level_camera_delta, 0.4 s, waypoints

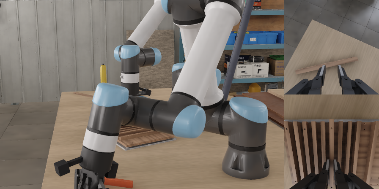R -52 469 1596, -1 100 0, 50 0 -87, 9. L -136 471 841, -23 96 -15, -55 -1 83, 31. Camera 539, 0 23 97, 100 0 0

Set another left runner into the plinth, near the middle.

R500510500499500499491 L500499500
